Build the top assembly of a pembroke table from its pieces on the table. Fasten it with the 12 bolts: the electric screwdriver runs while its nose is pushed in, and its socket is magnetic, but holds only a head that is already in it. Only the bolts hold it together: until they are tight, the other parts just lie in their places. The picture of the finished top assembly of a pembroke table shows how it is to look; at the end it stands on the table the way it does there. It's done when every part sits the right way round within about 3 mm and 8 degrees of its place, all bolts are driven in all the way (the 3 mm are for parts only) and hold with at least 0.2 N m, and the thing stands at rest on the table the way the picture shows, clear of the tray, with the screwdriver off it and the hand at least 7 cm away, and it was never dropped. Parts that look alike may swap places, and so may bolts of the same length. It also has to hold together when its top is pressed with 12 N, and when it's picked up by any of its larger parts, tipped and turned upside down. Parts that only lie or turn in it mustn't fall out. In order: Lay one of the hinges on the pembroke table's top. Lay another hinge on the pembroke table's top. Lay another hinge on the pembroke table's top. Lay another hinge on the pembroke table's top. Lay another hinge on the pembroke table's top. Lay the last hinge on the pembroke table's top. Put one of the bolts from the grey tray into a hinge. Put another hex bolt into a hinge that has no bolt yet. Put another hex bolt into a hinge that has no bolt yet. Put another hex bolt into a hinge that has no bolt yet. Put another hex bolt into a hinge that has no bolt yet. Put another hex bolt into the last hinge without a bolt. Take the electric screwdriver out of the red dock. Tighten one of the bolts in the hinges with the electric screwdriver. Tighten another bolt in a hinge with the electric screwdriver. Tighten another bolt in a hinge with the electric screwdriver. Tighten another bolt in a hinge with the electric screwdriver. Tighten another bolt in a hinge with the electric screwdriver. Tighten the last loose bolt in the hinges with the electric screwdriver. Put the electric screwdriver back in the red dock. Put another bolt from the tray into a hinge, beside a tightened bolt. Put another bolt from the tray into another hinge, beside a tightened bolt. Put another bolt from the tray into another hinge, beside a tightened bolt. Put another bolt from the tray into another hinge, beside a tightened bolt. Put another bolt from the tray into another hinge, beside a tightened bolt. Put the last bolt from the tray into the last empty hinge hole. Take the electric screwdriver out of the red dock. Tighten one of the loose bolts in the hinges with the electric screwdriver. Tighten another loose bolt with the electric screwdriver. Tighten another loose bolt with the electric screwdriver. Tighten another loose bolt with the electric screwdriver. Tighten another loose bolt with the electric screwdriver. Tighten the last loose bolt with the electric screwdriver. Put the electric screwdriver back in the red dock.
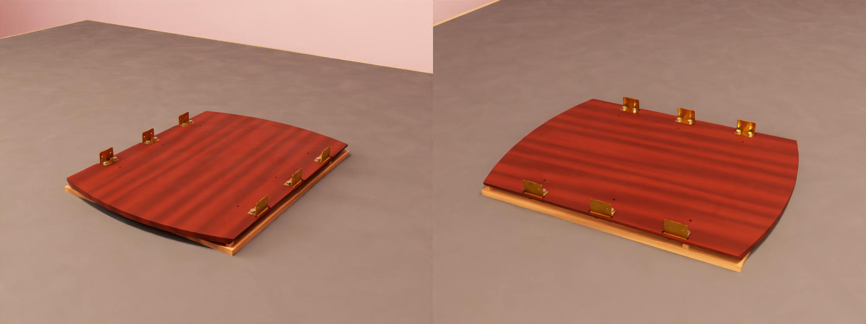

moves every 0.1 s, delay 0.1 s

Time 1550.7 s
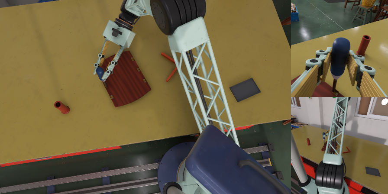C572 R444758364454547425415500552035e520632356

hold
hold
hold
hold
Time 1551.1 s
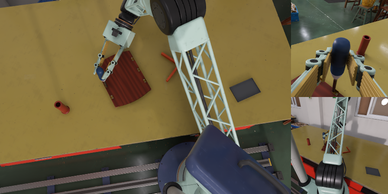C572 R444758364454547425415500552035e520632356

hold
hold
R501500500
R501501500
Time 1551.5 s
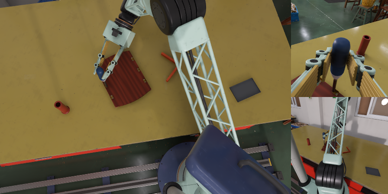C572 R444758364454547425415500552035e520632356

R501502501
R500502500
R500503500
R499503500
